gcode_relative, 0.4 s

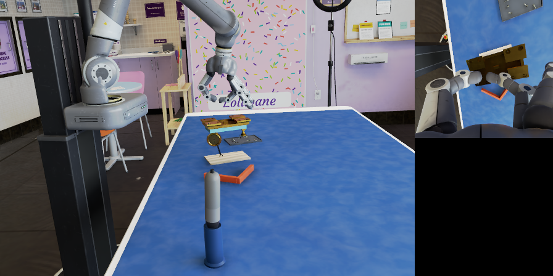R 436 168 226, -19 9 -98, 97 16 -18, 7, tips 0 -16 158, 30 125 157, 0 14 160, -30 122 159. Base. Camera 779 -1210 504, -26 92 -28, 96 26 -6

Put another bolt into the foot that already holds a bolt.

G91 G1 X19.2 Y90.7 Z-24.2 A-1.5 B-4.2 C22.4 S6.9
